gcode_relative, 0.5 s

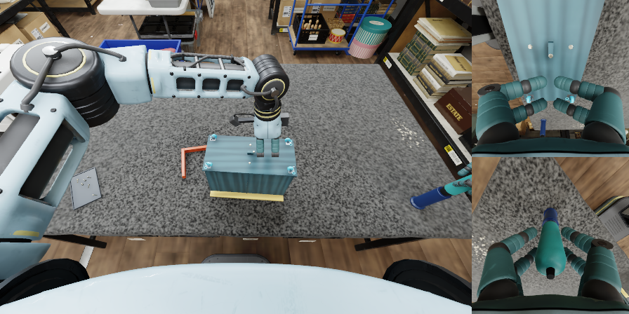R 345 -663 941, 0 0 -100, -70 71 0, 34, tips 18 -27 130, 19 24 130, -19 24 130, -19 -24 130. L 435 -93 991, -1 -14 -99, 100 -7 0, 8, tips 19 12 110, 19 -12 110, -19 -12 109, -19 12 109. Base. Head 0 58. Camera 122 -3 1436, 53 0 -85, 0 -100 0

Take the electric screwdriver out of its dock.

T1 G91 G1 X0.0 Y-0.5 Z-6.4 A0.0 B0.0 C0.0 S44.1
T1 M100 (thumb) 0.3 -13.4 5.7
T1 M100 (index) 0.0 24.5 9.1
T1 M100 (middle) 0.0 24.8 8.6
T1 M100 (ring) 0.0 -24.6 8.7
T2 G91 G1 X0.3 Y0.0 Z-0.2 A0.0 B0.0 C0.0 S8.0
